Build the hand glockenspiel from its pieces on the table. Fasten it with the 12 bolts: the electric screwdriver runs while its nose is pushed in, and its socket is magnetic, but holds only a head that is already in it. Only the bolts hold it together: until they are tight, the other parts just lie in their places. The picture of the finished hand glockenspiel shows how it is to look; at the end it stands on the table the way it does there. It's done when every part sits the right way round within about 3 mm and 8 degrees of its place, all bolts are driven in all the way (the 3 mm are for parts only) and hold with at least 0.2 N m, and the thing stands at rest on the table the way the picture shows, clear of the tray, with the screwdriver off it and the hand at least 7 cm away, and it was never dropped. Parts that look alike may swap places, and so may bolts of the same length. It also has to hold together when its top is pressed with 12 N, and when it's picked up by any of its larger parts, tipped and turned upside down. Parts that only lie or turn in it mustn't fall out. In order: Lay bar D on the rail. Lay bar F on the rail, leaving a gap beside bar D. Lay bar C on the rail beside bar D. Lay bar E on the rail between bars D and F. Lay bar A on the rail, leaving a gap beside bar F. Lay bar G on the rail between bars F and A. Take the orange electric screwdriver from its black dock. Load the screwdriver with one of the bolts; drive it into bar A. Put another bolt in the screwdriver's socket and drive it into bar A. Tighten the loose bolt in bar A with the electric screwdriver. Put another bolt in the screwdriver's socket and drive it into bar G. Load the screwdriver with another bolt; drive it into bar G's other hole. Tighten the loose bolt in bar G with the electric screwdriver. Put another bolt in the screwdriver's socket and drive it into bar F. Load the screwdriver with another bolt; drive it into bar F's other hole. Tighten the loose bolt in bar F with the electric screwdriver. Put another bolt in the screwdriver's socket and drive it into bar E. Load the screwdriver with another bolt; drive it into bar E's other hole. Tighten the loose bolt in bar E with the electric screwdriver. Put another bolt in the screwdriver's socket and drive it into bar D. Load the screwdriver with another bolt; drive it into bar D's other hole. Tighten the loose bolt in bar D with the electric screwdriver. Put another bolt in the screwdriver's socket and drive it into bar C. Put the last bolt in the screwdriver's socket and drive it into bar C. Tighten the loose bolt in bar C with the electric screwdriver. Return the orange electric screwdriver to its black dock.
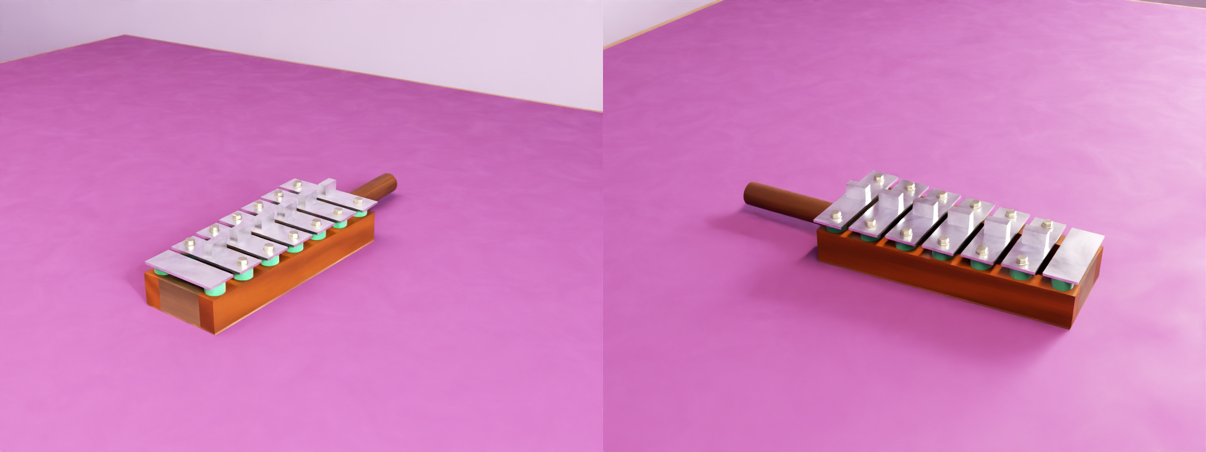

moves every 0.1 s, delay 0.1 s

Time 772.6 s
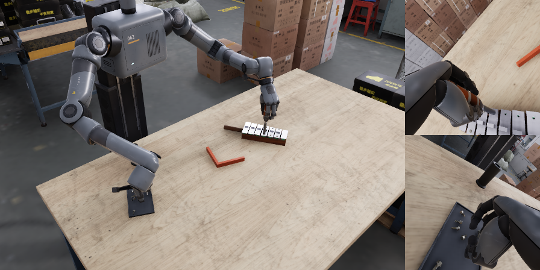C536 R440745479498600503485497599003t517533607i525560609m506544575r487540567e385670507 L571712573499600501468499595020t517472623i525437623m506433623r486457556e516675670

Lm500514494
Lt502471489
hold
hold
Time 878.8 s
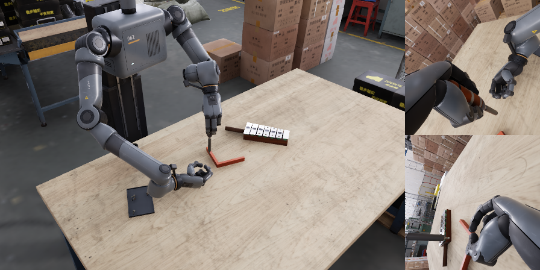C536 R499730504538501593581547466000t518535608i525558609m506544574r487540566e395676511 L509692521501600502480498598021t517475623i525437624m506437625r486457556e507682625

R485486457476501510500i500502500 L532501536500491500500
R484484455473501512500 L533502538500490500500
R481485457473500513500 L533502537500490499500
R476488461473500513500 L533503537501490499500
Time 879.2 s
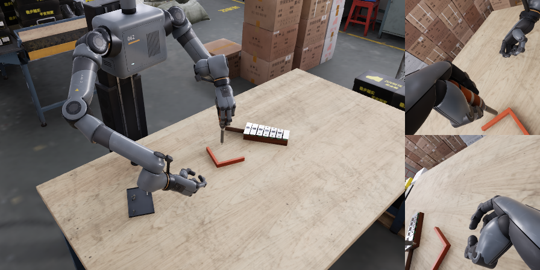C536 R492725484535542584573544448003t517533607i525560609m506544575r487540566e387661501 L523693537501600501466499594021t517475623i525437624m506437625r486457556e508686639

R470493467472501513500e474461487 L533503537501489500500
R462498476472501512500 L533503537500489500500
R455503486474500512500 L533502537500490500500
R451508497477500511500 L533503537500490500500
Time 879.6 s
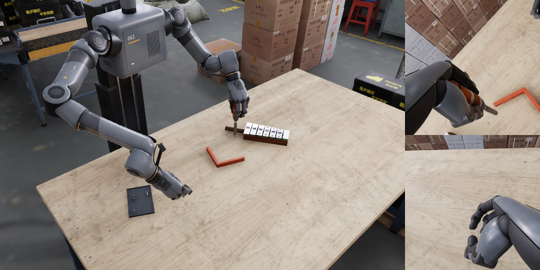C536 R475726472524578558565532431003t517533607i525560609m506544575r487540567e373645497 L538695553500600501452499587021t517475623i525437624m506437625r486457556e507687652

R452510503479500510500 L533503536501490500500
R453511507481500509500 L533503536501490500500
R453512509482500508500 L534502537500490500500
R453513509482500508500 L533502538500490499500
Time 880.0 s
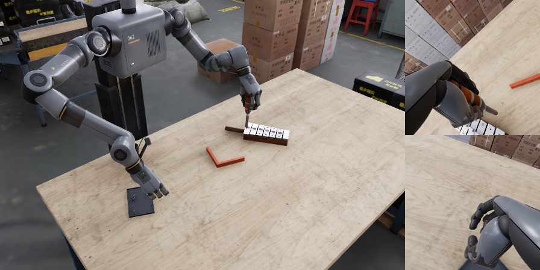C536 R454731473512594532562518423003t517533607i525560609m506544575r487540567e358637502 L553696569499600501439499579021t517475623i525437624m506437625r486457556e506686663

R454513509483500509500 L532502537501490499500
R457512508484501508500 L531502535501490500500
R462513506485501507500 L529503531500491500500
R472516503489500505500 L523507524500493500500
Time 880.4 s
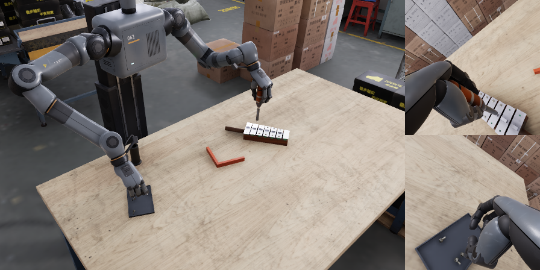C536 R435736476500600508560506420003t517533607i525560609m506544575r487540567e348635508 L566698585499600501428499569021t517475623i525437624m506437625r486457556e504685670

R482519501493500504500 L516510517500495499500
R491519500 L508512509501497499500
R497515500 L502512503
R499508499
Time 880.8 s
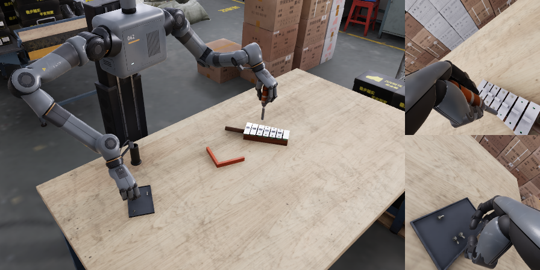C536 R430743477497600502560503420003t517533607i525560609m506544575r487540567e346640510 L571703590500600502425499566021t517475623i525437624m506437625r486457556e502686673

L500501500
hold
hold
hold
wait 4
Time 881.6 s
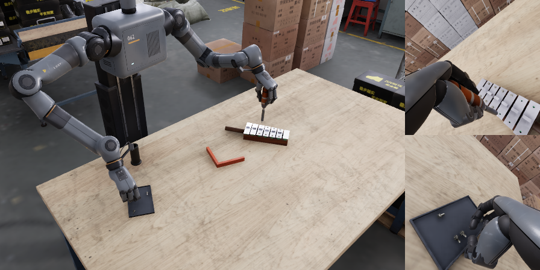C536 R430744476497600502560503420003t517533607i525560609m506544575r487540567e346641510 L571704590500600502425499566021t517475623i525437624m506437625r486457556e502686673

hold
hold
hold
hold
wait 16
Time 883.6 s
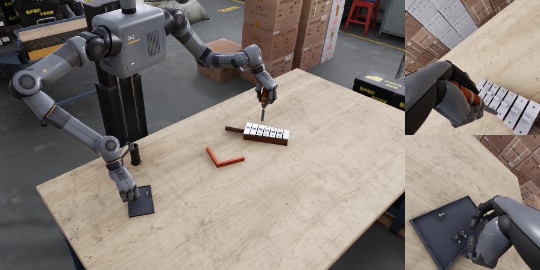C536 R430744476497600502560503420003t517533607i525560609m506544575r487540567e346641510 L571704590500600502425499566021t517475623i525437624m506437625r486457556e502686673

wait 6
L500500499
L500503498
L500505498
L499505499
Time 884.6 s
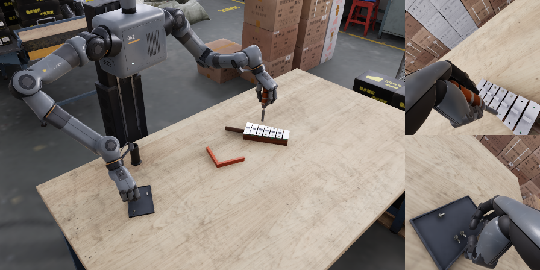C536 R430744476497600502560503420003t517533607i525560609m506544575r487540567e346641510 L571705589500600502425499566021t517475623i525437624m506437625r486457556e502686672

L499505500
L500506501
L500506501
L500504500
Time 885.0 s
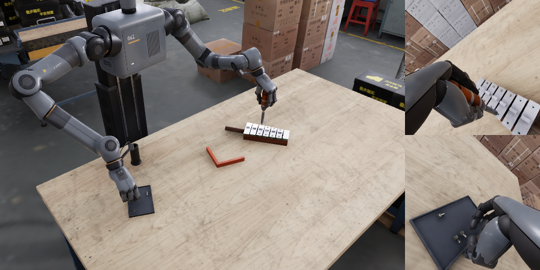C536 R430744476497600502560503420003t517533607i525560609m506544575r487540567e346641510 L571708589500600502425499566021t517475623i525437624m506437625r486457556e501687673

L500502500
hold
L499500500
L499500500
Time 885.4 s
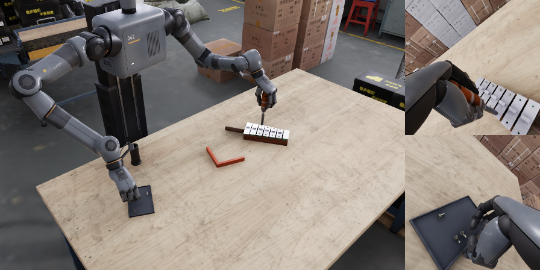C536 R430744476497600502560503420003t517533607i525560609m506544575r487540567e346641510 L571709589500600502425499566021t517475623i525437624m506437625r486457556e501687673

hold
hold
L500500500
hold
L501500500
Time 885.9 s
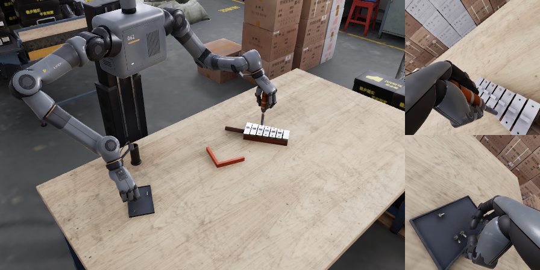C536 R430744476497600502560503420003t517533607i525560609m506544575r487540567e346641510 L571709589500600502425499566021t517475623i525437624m506437625r486457556e501687673

L501500501
hold
L498499501
hold
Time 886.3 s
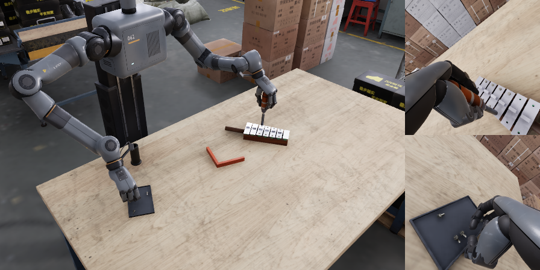C536 R430744476497600502560503420003t517533607i525560609m506544575r487540567e346641510 L571710589500600502425499566021t517475623i525437624m506437625r486457556e501687673

L498500499
hold
L501500499
L502500499
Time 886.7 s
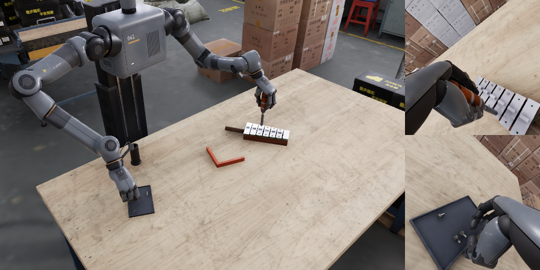C536 R430744476497600502560503420003t517533607i525560609m506544575r487540567e346641510 L571710589500600502425499566021t517475623i525437624m506437625r486457556e500687673

L501500500
L500500502
hold
L499500501
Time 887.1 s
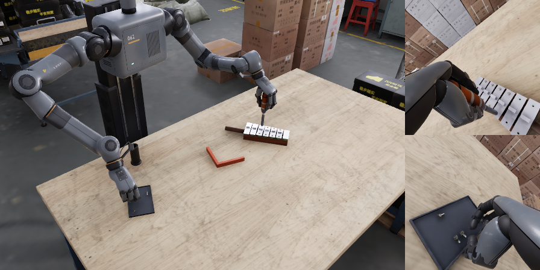C536 R430744476497600502560503420003t517533607i525560609m506544575r487540567e346641510 L571710589500600502425499566021t517475623i525437624m506437625r486457556e500687673

L499499500
hold
L499500500
hold
L499500500
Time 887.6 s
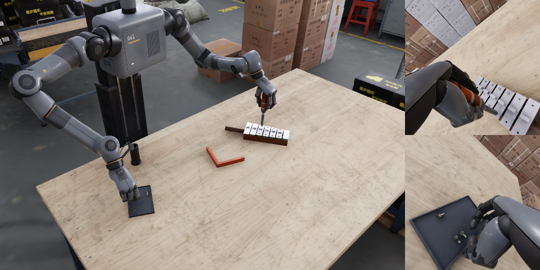C536 R430744476497600502560503420003t517533607i525560609m506544575r487540567e346641510 L571710589500600502425499566021t517475623i525437624m506437625r486457556e500687673

hold
L500500500
L499500500
hold
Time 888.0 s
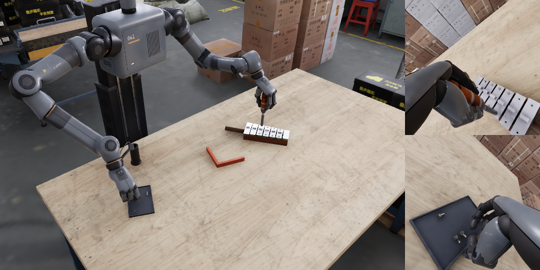C536 R430744476497600502560503420003t517533607i525560609m506544575r487540567e346641510 L571711589500600502425499566021t517475623i525437624m506437625r486457556e500687673

hold
hold
L500500499
L501499500
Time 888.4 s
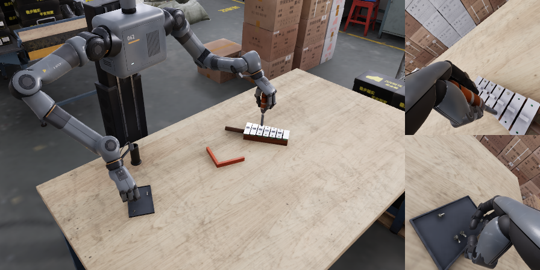C536 R430744476497600502560503420003t517533607i525560609m506544575r487540567e346641510 L571711589500600502425499566021t517475623i525437624m506437625r486457556e500687673

hold
L501499501
L500499501
L499499501
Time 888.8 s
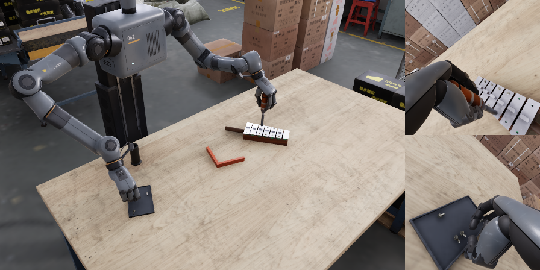C536 R430744476497600502560503420003t517533607i525560609m506544575r487540567e346641510 L571710589500600502425499566021t517475623i525437624m506437625r486457556e500687673

L498499501
L499500500
L500500499
Lm500518491
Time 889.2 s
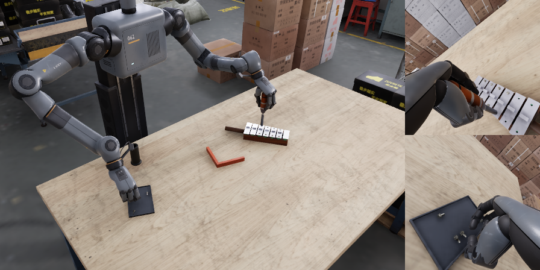C536 R430744476497600502560503420003t517533607i525560609m506544575r487540567e346641510 L571711589500600502425499566021t517475623i525437624m506437625r486457556e500687673

hold
L500499500
hold
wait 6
Le494506493
